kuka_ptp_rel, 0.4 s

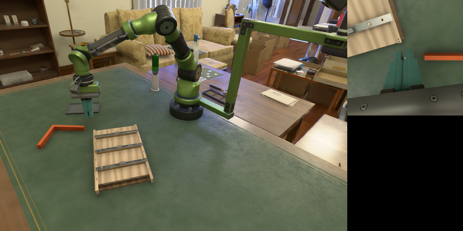R joints -17 38 -47 94 16 74 59, 443 -109 867, 5 8 -100, 85 -52 0, 5. Camera 721 629 1331, -60 -60 -53, -73 69 5

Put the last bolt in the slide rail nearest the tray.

PTP_REL {A1 -13.82, A2 5.08, A3 -2.31, A4 -2.63, A5 -8.95, A6 0.47, A7 11.93}
GRIP(0.0)
